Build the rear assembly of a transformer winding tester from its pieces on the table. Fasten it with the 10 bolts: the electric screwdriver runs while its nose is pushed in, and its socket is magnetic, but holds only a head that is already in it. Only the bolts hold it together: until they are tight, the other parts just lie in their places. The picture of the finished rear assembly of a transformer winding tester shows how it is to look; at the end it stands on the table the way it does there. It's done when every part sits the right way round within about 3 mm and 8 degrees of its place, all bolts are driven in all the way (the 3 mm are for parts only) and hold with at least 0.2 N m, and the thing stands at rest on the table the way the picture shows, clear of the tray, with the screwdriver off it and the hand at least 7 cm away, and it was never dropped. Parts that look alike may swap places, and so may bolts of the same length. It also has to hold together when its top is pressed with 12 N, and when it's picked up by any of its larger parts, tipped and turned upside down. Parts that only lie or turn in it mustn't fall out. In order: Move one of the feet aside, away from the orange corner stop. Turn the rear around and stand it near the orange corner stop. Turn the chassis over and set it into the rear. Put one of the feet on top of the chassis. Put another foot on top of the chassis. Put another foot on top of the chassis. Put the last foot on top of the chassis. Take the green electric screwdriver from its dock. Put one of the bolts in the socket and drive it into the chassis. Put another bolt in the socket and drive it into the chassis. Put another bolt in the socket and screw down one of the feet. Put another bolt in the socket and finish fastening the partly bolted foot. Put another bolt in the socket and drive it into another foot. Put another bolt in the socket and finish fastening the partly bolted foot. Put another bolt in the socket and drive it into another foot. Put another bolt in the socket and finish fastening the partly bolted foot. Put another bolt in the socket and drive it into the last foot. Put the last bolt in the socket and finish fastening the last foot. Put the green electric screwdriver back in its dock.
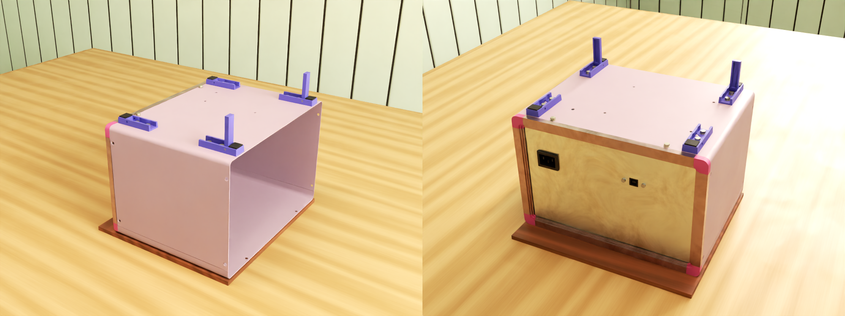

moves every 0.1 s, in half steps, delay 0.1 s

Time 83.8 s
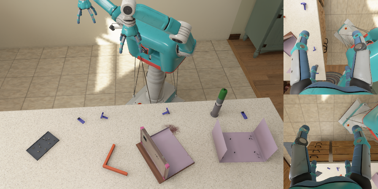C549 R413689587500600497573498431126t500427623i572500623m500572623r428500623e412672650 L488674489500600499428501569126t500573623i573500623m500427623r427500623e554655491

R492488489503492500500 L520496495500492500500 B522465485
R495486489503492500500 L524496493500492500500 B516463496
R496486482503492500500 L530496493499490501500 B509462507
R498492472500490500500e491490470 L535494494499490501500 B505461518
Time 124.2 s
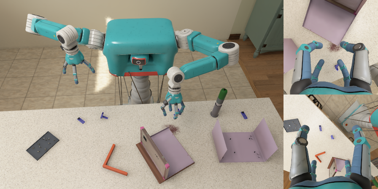C549 R425687453501600499600499503126t500427623i572500623m500572623r428500623e372648500 L544727416502593464403494478065t500541623i538500623m500462623r462500623e611668464

L459454434487446507500
L453454431486448508500
L449452427483448508500e407482476
L447450423483448508500
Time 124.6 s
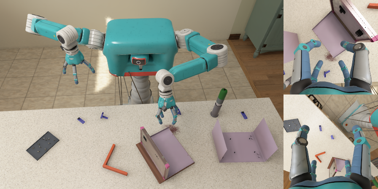C549 R425687453500600499600500503126t500427623i572500623m500572623r428500623e372648500 L534718401513590459419485443069t500541623i541500623m500459623r459500623e595665457

L449454419481450510500
L450462414481452510500
L456472423481458510500
L460484436483466508500
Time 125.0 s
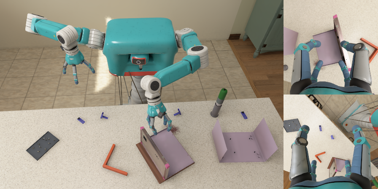C549 R425687453500600499600500503126t500427623i572500623m500572623r428500623e372648500 L524709383523586455447472420069t500541623i541500623m500459623r459500623e571664453

L467498446484472507500
L478522463487478504500
L488540479490484504500
L497540491
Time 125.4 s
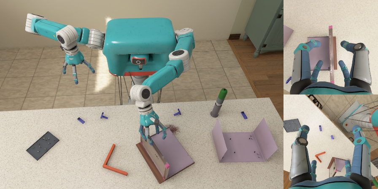C549 R425687453501600499600499503126t500427623i572500623m500572623r428500623e372648500 L518712373529583452465462414069t500541623i541500623m500459623r459500623e551671454

L504530501
L504512504
L500502503
hold
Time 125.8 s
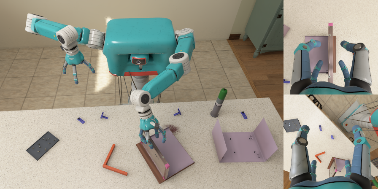C549 R425687453501600499600499503126t500427623i572500623m500572623r428500623e372648500 L518718372529582451467460414069t500541623i541500623m500459623r459500623e551675453

hold
hold
hold
hold
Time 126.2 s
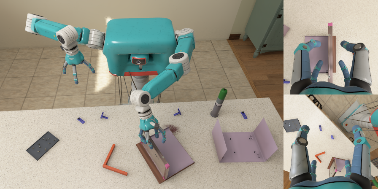C549 R425687453501600499600499503126t500427623i572500623m500572623r428500623e372648500 L518718372529582451467460414069t500541623i541500623m500459623r459500623e551675453

hold
hold
hold
hold
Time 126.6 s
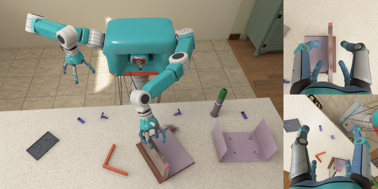C549 R425687453501600499600499503126t500427623i572500623m500572623r428500623e372648500 L518718372529582451467460414069t500541623i541500623m500459623r459500623e551675453

hold
hold
hold
L500510503
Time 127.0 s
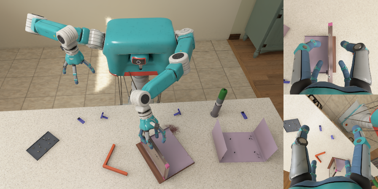C549 R425687453501600499600499503126t500427623i572500623m500572623r428500623e372648500 L518718372529582451467460414069t500541623i541500623m500459623r459500623e551675453

L500530506
L501546504
L501550504
L501550504499500499500
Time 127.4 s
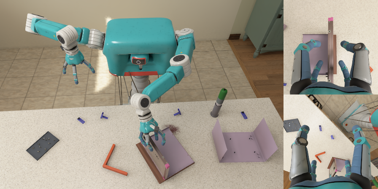C549 R425687453501600499600499503126t500427623i572500623m500572623r428500623e372648500 L518726372529582451467460414069t500541623i541500623m500459623r459500623e552677452

L501542504t500498500i498500500m500502500r502500500
L500534503t500495500i495500500m500505500r505500500
L499526501
L499516501t500495500i495500500m500505500r505500500
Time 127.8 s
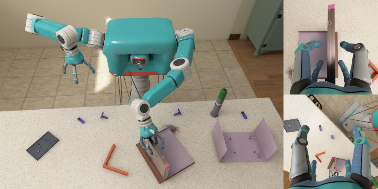C549 R425687453501600499600499503126t500427623i572500623m500572623r428500623e372648500 L518735373529582450467460415064t500539623i539500623m500461623r461500623e553682451

Lt500495500i495500500m500505500r505500500
Lt500495500i495500500m500505500r505500500
Lt500494499i491500498m500508498r509500498
Lt500484495i477500492m500523492r523500492
